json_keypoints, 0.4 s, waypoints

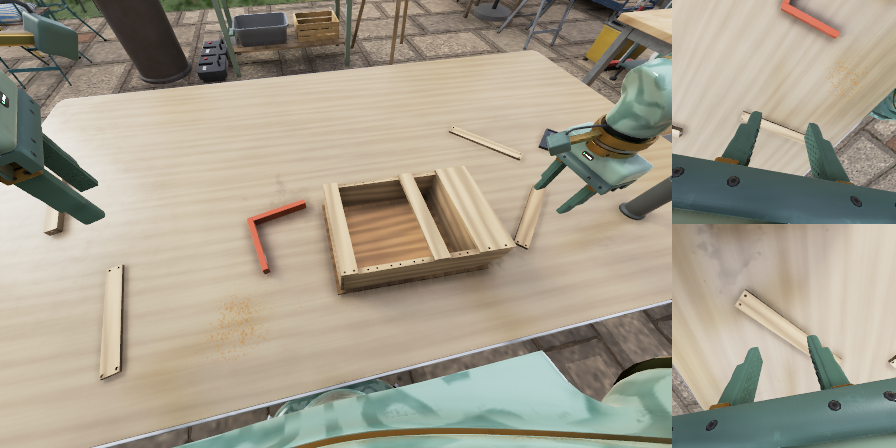R 409 -490 92, 0 -7 -100, 100 7 0, 51. L 437 233 238, 0 -1 -100, -92 -39 0, 48. Base. Head -12 57. Camera 200 -15 457, 53 -11 -84, -21 -98 0
{"right": {"points": [409.0, -481.5, 212.1, 374.1, -492.0, 92.5, 444.5, -487.2, 92.3]}, "left": {"points": [436.9, 233.8, 358.3, 405.9, 219.2, 238.3, 468.9, 246.0, 238.4]}, "base": [0.0, 0.0, 0.000], "head": [-0.209, 0.993]}

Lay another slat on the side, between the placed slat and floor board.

{"right": {"points": [393.0, -478.9, 200.1, 363.5, -500.8, 80.6, 422.6, -462.4, 79.7]}, "left": {"points": [446.0, 284.6, 364.1, 420.6, 261.0, 244.3, 471.0, 307.4, 244.0]}, "base": [0.0, -0.2, 0.000]}
